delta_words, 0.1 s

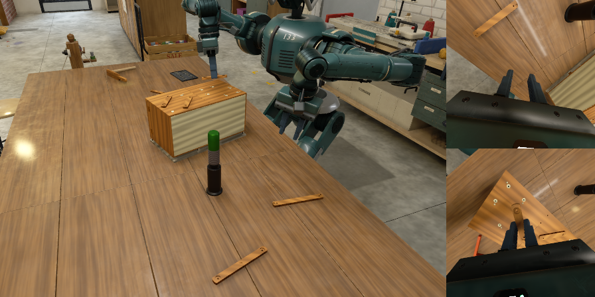R -29 377 1076, 11 98 -15, 0 -15 -99, 15. L 188 450 804, -11 98 15, -86 -17 47, 32. Base. Camera 1373, 0 53 85, 100 0 0

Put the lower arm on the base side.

R right 4 down 8 near 9 tipaway 6 cw 7 tipleft 4 close 14 L right 15 down 36 near 30 tipnear 5 cw 17 B500500500
